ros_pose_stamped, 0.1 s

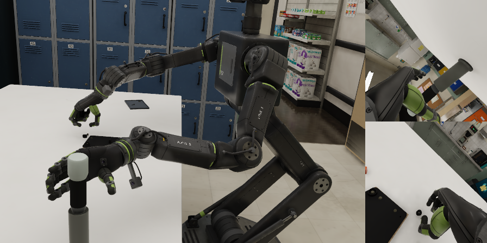R 617 -37 39, 0 0 -100, 100 -9 0, 15, tips 17 26 106, 17 68 108, 7 44 74, -10 40 66, -21 39 59. L 594 611 135, 17 98 -4, -98 17 11, 96, tips 15 13 123, 21 -105 124, 4 -106 125, -13 -107 122, -28 -105 102. Base. Camera 553 1269 507, -22 -92 -31, -98 21 7
right_pose: {position: {x: 0.6171, y: -0.0373, z: 0.0390}, orientation: {x: -0.738, y: -0.674, z: 0.000, w: 0.002}}
right_gripper: {position: 0.0150}
right_thumb: {thumb_x: 0.0171, thumb_y: 0.0261, thumb_z: 0.1063}
right_index: {index_x: 0.0173, index_y: 0.0683, index_z: 0.1081}
right_middle: {middle_x: 0.0065, middle_y: 0.0437, middle_z: 0.0743}
right_ring: {ring_x: -0.0099, ring_y: 0.0399, ring_z: 0.0660}
right_little: {little_x: -0.0214, little_y: 0.0389, little_z: 0.0594}
left_pose: {position: {x: 0.5942, y: 0.6111, z: 0.1348}, orientation: {x: -0.434, y: 0.577, z: 0.474, w: 0.503}}
left_gripper: {position: 0.0960}
left_thumb: {thumb_x: 0.0148, thumb_y: 0.0126, thumb_z: 0.1226}
left_index: {index_x: 0.0211, index_y: -0.1054, index_z: 0.1243}
left_middle: {middle_x: 0.0044, middle_y: -0.1059, middle_z: 0.1250}
left_ring: {ring_x: -0.0126, ring_y: -0.1066, ring_z: 0.1216}
left_little: {little_x: -0.0277, little_y: -0.1048, little_z: 0.1018}
base: {forward: 0.0000, left: 0.0000, turn_left: 0.000}

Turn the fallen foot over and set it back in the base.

right_pose: {position: {x: 0.6177, y: -0.0373, z: 0.0348}, orientation: {x: -0.738, y: -0.675, z: 0.000, w: 0.002}}
right_thumb: {thumb_x: 0.0172, thumb_y: 0.0267, thumb_z: 0.1063}
right_index: {index_x: 0.0166, index_y: 0.0685, index_z: 0.1080}
right_middle: {middle_x: 0.0065, middle_y: 0.0440, middle_z: 0.0738}
right_ring: {ring_x: -0.0099, ring_y: 0.0399, ring_z: 0.0661}
right_little: {little_x: -0.0214, little_y: 0.0390, little_z: 0.0590}
left_pose: {position: {x: 0.5941, y: 0.6110, z: 0.1349}, orientation: {x: -0.433, y: 0.577, z: 0.475, w: 0.504}}
left_thumb: {thumb_x: 0.0147, thumb_y: 0.0130, thumb_z: 0.1226}
left_index: {index_x: 0.0211, index_y: -0.1057, index_z: 0.1240}
left_middle: {middle_x: 0.0044, middle_y: -0.1053, middle_z: 0.1248}
left_ring: {ring_x: -0.0126, ring_y: -0.1065, ring_z: 0.1218}
left_little: {little_x: -0.0276, little_y: -0.1049, little_z: 0.1017}
base: {forward: -0.0001, left: 0.0001, turn_left: 0.000}
